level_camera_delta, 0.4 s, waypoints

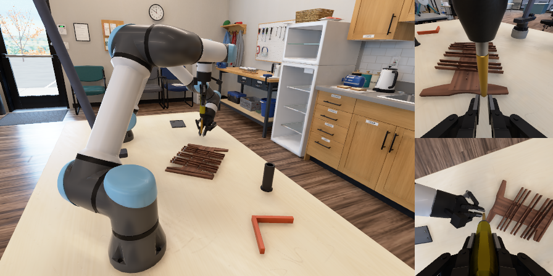R -15 270 1202, -2 100 0, 9 0 -100, 29. L -12 452 1225, -25 57 -78, -95 0 30, 14. Camera 521, 1 37 93, 100 -3 0

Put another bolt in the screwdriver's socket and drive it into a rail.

R489497444500500499490 L495476546509492511500
